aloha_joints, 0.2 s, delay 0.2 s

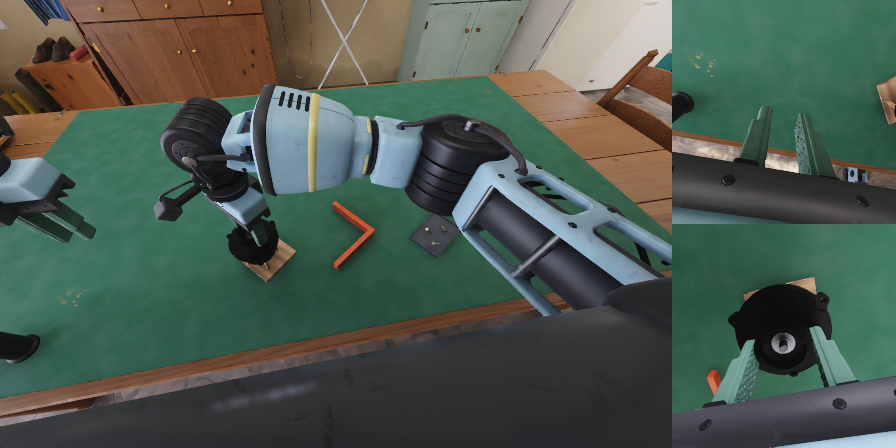R joints 112 -5 -84 76 -99 94 -52, 479 106 109, -1 1 -100, 74 67 0, 50. L joints 148 65 -115 111 -79 87 43, 470 353 187, 1 0 -100, 0 -100 0, 24. Torso joints 367. Head -10 55. Camera 199 -13 498, 57 -10 -82, -17 -98 0
[2.587, 1.130, -2.006, 1.930, -1.376, 1.514, 0.747, 0.22, 1.963, -0.093, -1.469, 1.318, -1.728, 1.644, -0.912, 0.45, 0.367, -0.175, 0.959]

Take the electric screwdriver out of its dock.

[2.587, 1.130, -2.006, 1.930, -1.376, 1.514, 0.747, 0.22, 1.966, -0.093, -1.466, 1.317, -1.725, 1.648, -0.912, 0.56, 0.367, -0.174, 0.960]
